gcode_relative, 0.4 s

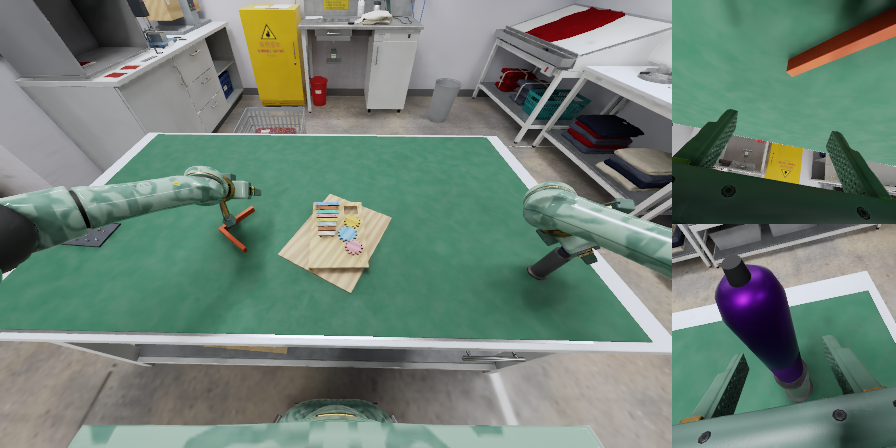R 465 -575 140, 1 -78 -63, -100 -1 0, 76. L 690 296 103, 70 0 -71, 0 100 1, 91. Base. Head 0 50. Camera 156 0 579, 65 0 -76, 0 -100 0

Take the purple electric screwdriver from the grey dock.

T1 G91 G1 X-0.4 Y-0.6 Z-0.2 A0.0 B0.0 C0.0 S41.7
